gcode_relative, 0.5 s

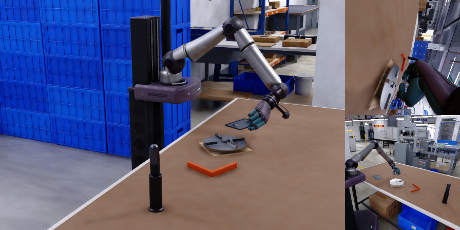R 514 -231 75, -72 -39 -58, 47 -88 1, 4, tips 17 33 107, 18 61 108, 7 43 74, -10 40 66, -21 39 59. Base. Camera 1053 -1987 682, -43 86 -29, 89 45 -1

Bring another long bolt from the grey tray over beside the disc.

G91 G1 X-9.8 Y25.7 Z10.2 A2.7 B-4.2 C-0.1 S0.5
M100 (thumb) 0.9 3.2 -1.1
M100 (index) 1.0 -3.0 -1.0
